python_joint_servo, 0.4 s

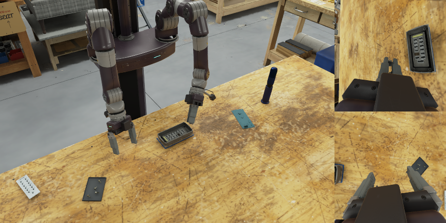R joints 16 51 -1 116 -18 -11 -19, 507 -302 904, 40 -6 -91, 32 -93 20, 92. L joints -7 48 21 100 -55 -36 -50, 520 28 896, 43 -53 -73, -76 23 -61, 13. Torso joints 766. Base. Camera 1276 -575 1767, -65 41 -65, 53 85 0
right.servo_j([0.277, 0.896, -0.021, 2.022, -0.314, -0.193, -0.328])
right.gripper.move(0.092)
left.servo_j([-0.114, 0.841, 0.368, 1.740, -0.959, -0.628, -0.876])
left.gripper.move(0.013)
torso.move(0.766)
base.move(0.000, 0.000, 0.000)

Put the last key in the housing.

right.servo_j([0.261, 0.829, 0.021, 1.978, -0.187, 0.021, -0.460])
left.servo_j([-0.136, 0.784, 0.387, 1.737, -0.867, -0.537, -1.034])
left.gripper.move(0.000)
torso.move(0.752)
